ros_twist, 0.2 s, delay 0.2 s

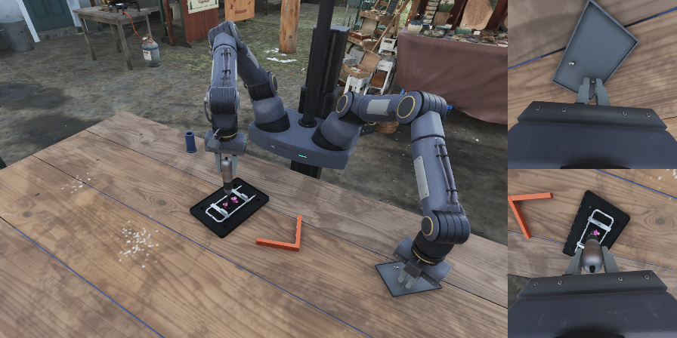R 563 -59 948, 0 0 -100, 33 -94 0, 34. L 558 504 787, -1 0 -100, 40 92 0, 11. Base. Camera 1104 316 1474, -69 -36 -63, -48 88 2

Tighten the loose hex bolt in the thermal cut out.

right_twist: {linear: {x: 0.000, y: 0.000, z: 0.000}, angular: {x: 0.00, y: 0.00, z: 0.00}}
right_gripper: {position: 0.000}
left_twist: {linear: {x: 0.000, y: 0.000, z: 0.000}, angular: {x: 0.00, y: 0.00, z: 0.00}}
left_gripper: {position: 0.011}
cmd_vel: {linear: {x: 0.000, y: 0.000}, angular: {z: 0.00}}
